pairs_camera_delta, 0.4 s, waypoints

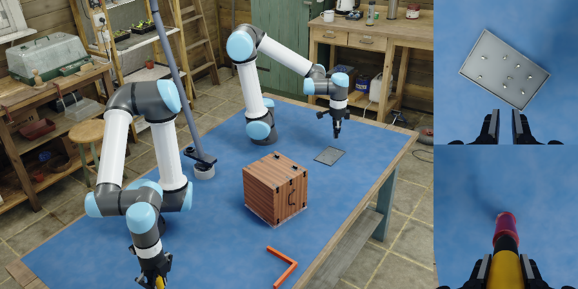R -178 423 1231, 10 84 54, 65 -47 60, 29. L 570 -55 1927, 9 84 54, 15 -55 82, 13. Camera 1183, -10 -84 -54

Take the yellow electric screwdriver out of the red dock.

R: position x=-3 y=-23 z=-15 rotation rx=+0.2 ry=+0.4 rz=+0.5 grip=-10 | L: position x=-1 y=+14 z=+17 rotation rx=-2.3 ry=-20.0 rz=-12.9 grip=-4
